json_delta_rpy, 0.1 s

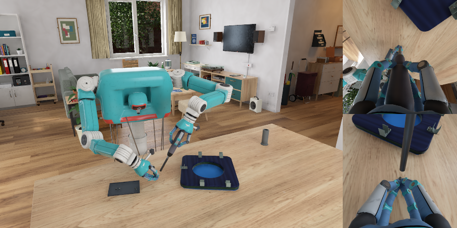R 469 8 43, -1 70 -72, 77 -45 -45, 0, tips 0 -3 123, 4 0 123, 0 6 124, -6 0 124. L 471 113 208, -1 -51 -86, 42 78 -46, 22, tips 0 17 122, 18 0 122, 0 -18 122, -17 0 122. Base. Camera 1447 -210 703, -91 28 -32, 30 95 -2

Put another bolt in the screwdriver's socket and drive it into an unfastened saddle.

{"left": {"position": {"x": -0.4, "y": -1.2, "z": -4.5}, "grip": 0.06}}
